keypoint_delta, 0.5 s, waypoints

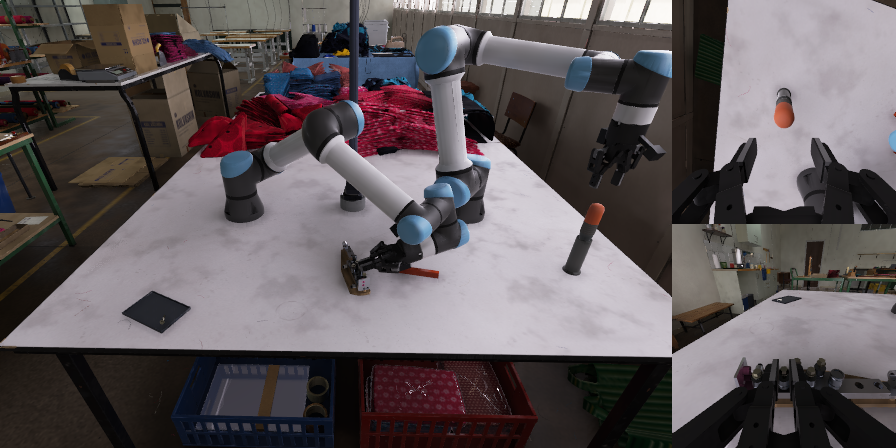R 81 625 811, -95 21 -23, -23 0 97, 11. L 691 392 851, 0 100 0, -97 0 -23, 60. Camera 686, -1 52 85, 100 1 0

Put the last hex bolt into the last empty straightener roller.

R501499500502500496500500505 L500500500
